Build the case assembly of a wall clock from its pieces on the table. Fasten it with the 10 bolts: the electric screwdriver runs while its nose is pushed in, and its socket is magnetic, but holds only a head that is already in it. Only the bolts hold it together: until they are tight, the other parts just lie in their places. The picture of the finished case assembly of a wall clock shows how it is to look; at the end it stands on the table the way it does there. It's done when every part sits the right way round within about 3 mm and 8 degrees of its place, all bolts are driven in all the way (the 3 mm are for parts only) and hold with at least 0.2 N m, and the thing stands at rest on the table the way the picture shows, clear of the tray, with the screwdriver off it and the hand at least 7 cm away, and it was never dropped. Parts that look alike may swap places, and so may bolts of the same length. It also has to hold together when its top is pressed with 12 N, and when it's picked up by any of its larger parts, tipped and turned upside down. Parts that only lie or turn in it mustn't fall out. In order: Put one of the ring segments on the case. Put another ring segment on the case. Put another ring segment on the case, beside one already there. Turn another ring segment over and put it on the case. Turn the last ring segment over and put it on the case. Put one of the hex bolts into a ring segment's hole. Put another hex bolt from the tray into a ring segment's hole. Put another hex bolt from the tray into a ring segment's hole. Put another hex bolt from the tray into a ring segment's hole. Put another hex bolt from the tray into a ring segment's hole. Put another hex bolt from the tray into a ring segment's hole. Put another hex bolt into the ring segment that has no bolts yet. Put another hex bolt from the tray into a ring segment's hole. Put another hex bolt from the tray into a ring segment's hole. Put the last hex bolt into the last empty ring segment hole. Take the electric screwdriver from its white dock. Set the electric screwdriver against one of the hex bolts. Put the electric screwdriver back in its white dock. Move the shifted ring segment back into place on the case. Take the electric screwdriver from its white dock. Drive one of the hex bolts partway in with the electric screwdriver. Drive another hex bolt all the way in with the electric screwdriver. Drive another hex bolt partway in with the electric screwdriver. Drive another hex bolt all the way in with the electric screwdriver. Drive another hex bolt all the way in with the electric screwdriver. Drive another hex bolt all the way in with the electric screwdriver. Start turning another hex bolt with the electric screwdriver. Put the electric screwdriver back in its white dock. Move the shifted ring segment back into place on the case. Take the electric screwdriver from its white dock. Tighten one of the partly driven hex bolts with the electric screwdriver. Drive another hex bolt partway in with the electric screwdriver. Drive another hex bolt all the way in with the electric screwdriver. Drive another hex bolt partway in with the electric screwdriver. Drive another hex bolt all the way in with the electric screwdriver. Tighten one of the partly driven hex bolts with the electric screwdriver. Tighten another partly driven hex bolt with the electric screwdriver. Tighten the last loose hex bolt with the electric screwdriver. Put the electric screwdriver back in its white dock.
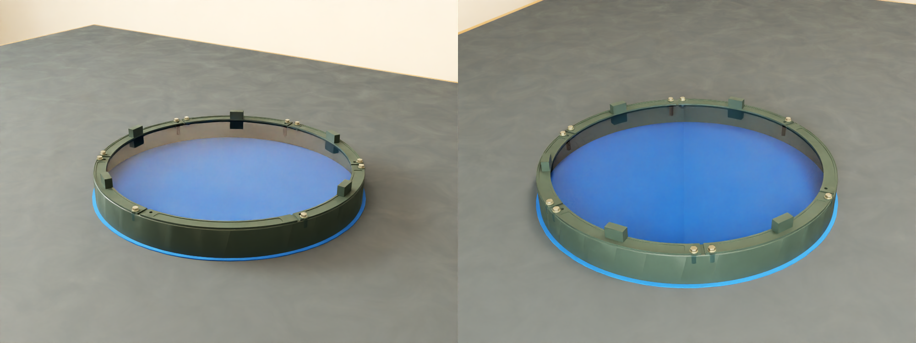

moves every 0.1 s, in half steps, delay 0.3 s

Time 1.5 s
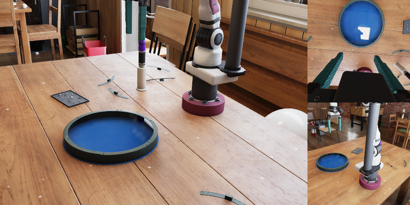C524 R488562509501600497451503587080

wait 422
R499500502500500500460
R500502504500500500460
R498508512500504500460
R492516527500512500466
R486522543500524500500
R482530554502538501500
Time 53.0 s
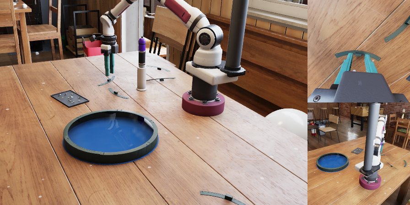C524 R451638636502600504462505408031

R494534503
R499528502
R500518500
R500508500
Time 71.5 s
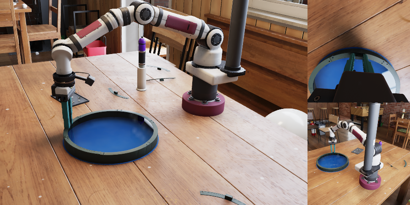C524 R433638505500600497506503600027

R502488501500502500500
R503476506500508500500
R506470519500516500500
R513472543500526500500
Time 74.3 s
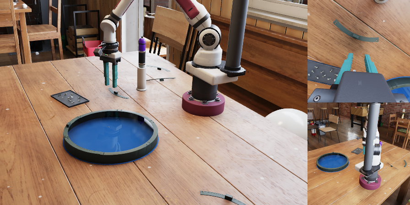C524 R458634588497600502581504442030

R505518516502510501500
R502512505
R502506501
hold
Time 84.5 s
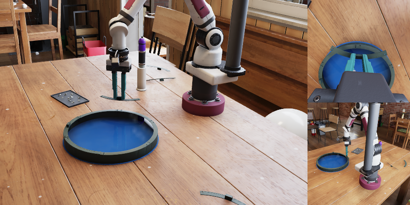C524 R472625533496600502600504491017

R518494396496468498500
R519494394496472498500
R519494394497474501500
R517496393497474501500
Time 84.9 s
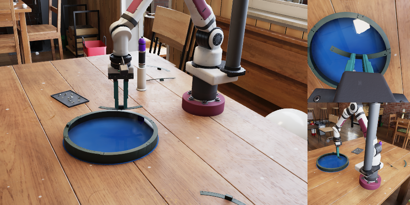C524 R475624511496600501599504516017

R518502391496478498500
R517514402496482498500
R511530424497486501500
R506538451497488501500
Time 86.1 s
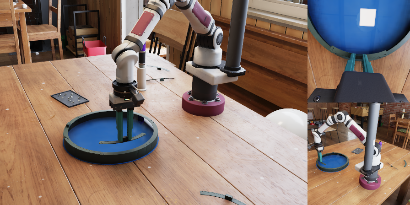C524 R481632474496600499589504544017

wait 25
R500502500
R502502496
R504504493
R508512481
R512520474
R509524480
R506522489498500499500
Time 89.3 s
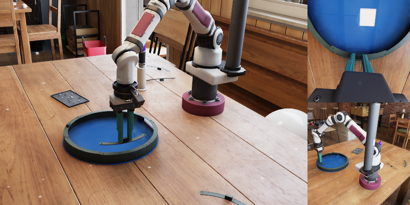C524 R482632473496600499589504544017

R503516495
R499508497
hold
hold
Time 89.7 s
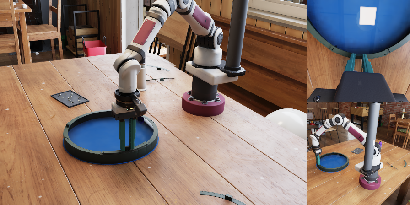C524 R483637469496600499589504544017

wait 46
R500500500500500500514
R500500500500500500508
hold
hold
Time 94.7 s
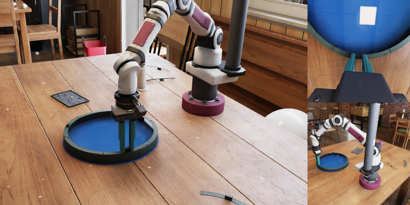C524 R483638469496600499589504544017

hold
R500498500
R502494501
R504484497500494500500
R508472493500488500500
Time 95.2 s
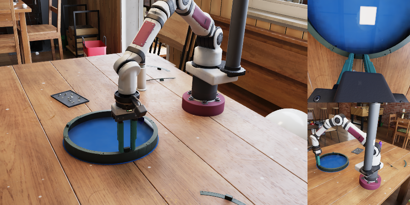C524 R483638469496600499589504544025

R524472486500478500500
R539480478500468500500
R553488469500458500500
R557494465500450500500
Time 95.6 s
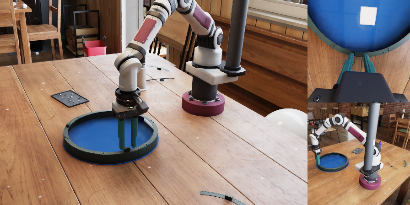C524 R484634468496600498587504548025

R558498463501446498500
R557500465501446498505
R558502468500446500500
R558502468500444500500
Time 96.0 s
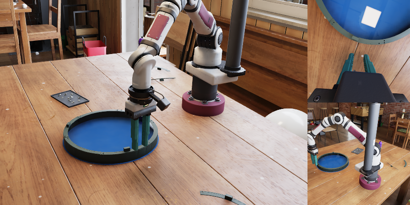C524 R495631462496600498569505572025

R557502467501444498500
R555504466499444497500
R554504468499446497500
R554504468498446499500
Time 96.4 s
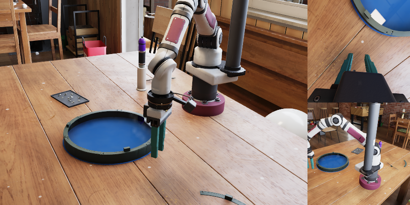C524 R507631455497600497534504594030

R552504467498444499500
R554502468500444500500
R555502466500446500500
R557506467499446497500
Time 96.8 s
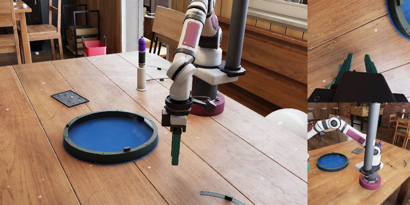C524 R519632448499600497494503600030

R557504467499446497500
R557500465498446499500
R561502463498448499500
R562504461498450499500
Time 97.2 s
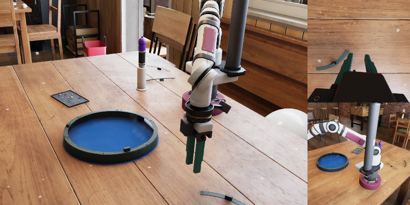C524 R531633441501600497454503589030

R558508463498456499500
R553510465498464499500
R538514475498474499500
R518518487500486500500
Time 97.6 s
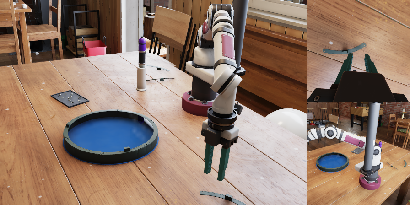C524 R544633434502600498423503564030

R505516496
R501510498
R500504500498500499500
hold
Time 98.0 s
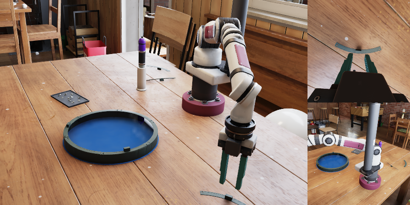C524 R552636429502600498412503547030

R498500499
hold
hold
hold
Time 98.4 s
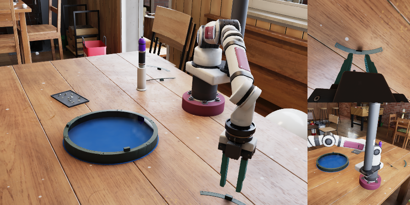C524 R552638429502600498412503547030

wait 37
R500504500
R500508500
R501522503500502500500
R501534503
R501534503
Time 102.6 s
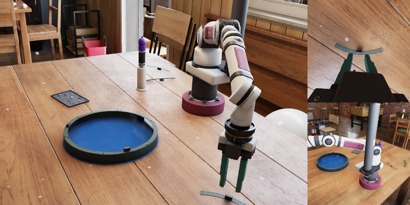C524 R552638428502600498412503547030

R499524502
R500514500
R501508498
hold
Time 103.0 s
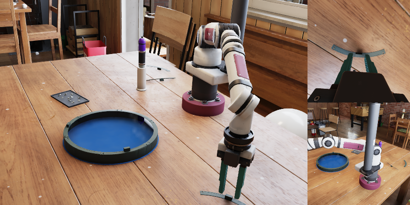C524 R552644429502600498412503548030

hold
R500500500500502500484
hold
R500500500500500500500
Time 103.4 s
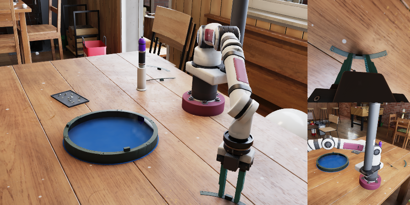C524 R552646429502600498412503548030

hold
hold
R500498500500500500495
hold
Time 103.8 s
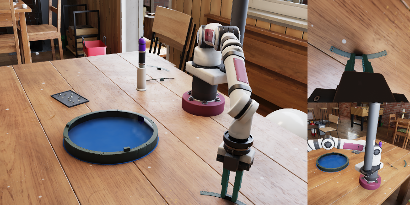C524 R552646429502600498412503548017

R500500500
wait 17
R500498500
R500494500
R499484502
R497470505500502500500
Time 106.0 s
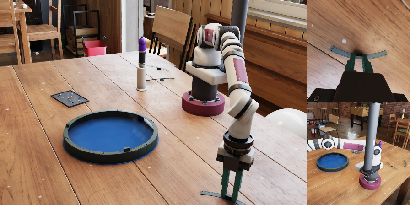C524 R552646429502600498412503548017

R486462522500508500500
R469462545502514501500
R454470564502518501500
R445478577503522499500
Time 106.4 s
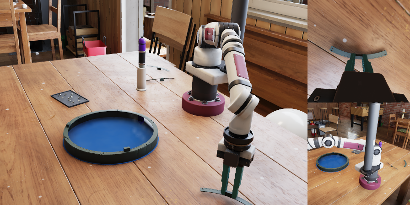C524 R552642429502600498413503549017

R440482581504526500500
R440486581504530502500
R441490580504532502500
R441492580504534502500
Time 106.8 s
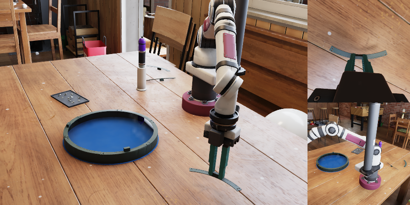C524 R543636441503600496420504559017

R442492578502536501500
R444490579503536499500
R445488577504538500500
R446488575504538502500
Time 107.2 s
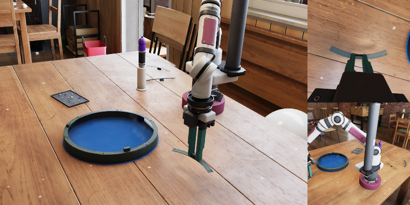C524 R529633460501600496438504578017

R444488574502538501500
R441490575502540501500
R440492572502542501500
R441492571502542501500
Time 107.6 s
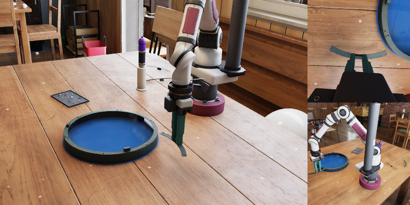C524 R519631474501600496458504591017

R448494567502538501500
R455500562504532502500
R466506545504524502500
R479512527502514501500
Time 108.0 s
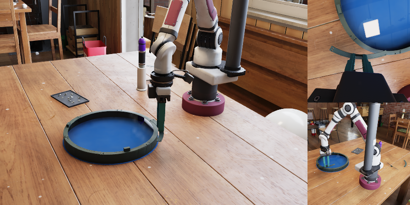C524 R507629489500600495487505599017

R491514513
R495510504
hold
R500502500
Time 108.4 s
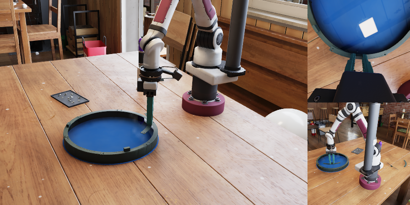C524 R500630499499600496505504600017

hold
R500500500
hold
hold
hold
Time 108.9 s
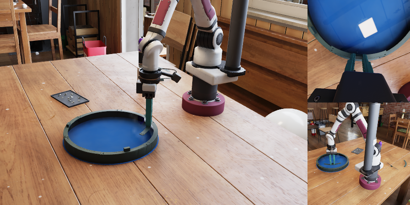C524 R499631500499600496506504600017

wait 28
R502502501
R504502500
R513508498
R525520495500502500500
R527528496
R519528499
R509522500
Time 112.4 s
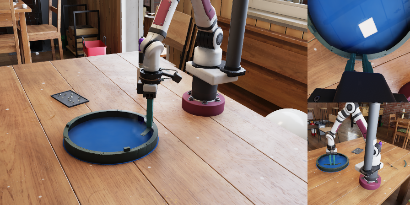C524 R501632499499600496505504600017

R503514499
hold
hold
hold
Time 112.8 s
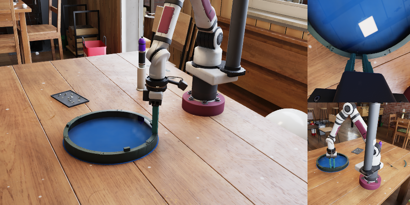C524 R505638499499600496507504600017

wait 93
R500504500500500500514
R500504500500500500508
hold
hold
R501500498
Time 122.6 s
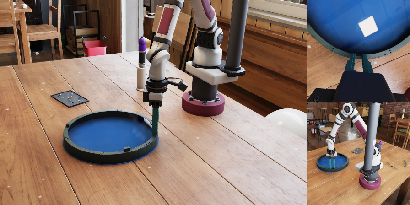C524 R505638499499600496507504600017

R500494500
R498486504500502500500
R495474509500508500500
R488470523501518498500
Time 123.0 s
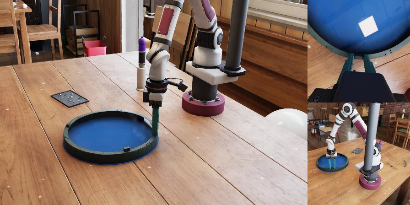C524 R505638499499600496507504600025

R474476545504530497500
R462484561504540497500
R458490570505546498500
R457496572506552497500
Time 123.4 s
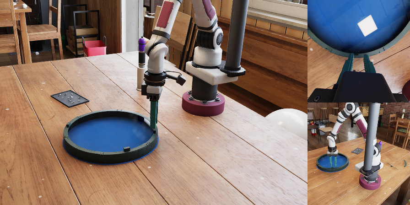C524 R503633502500600497516504599025

R459500571506554497500
R462502570505556498500
R463500569505556498500
R463500569506556497500
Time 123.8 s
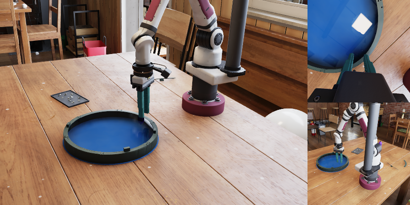C524 R494631517502600499549500587025

R465502570506558497500
R466502571508558498500
R466502568508556498500
R467502569507556495484
